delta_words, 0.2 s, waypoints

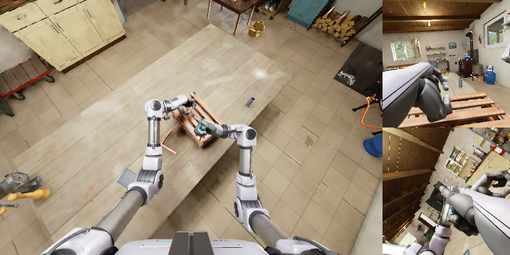R 7 509 157, -78 -13 -61, -60 -11 79, 0, tips 68 94 80, 21 32 66, 5 29 60, -10 27 57, -27 39 70. L 9 630 352, 68 73 -9, -56 44 -71, 2, tips 15 -34 108, 22 -58 109, 5 -44 74, -11 -40 66, -27 -37 60. Base. Head 0 69. Camera 869, 0 93 36, 100 0 0

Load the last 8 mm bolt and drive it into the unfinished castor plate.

R right 1 down 2 away 2 tipaway 0 open 1t496501500i500502498m500504498r500502496l500501497 L right 0 tipaway 0 open 1t500500500i500500500m500500499r500500499l500500500
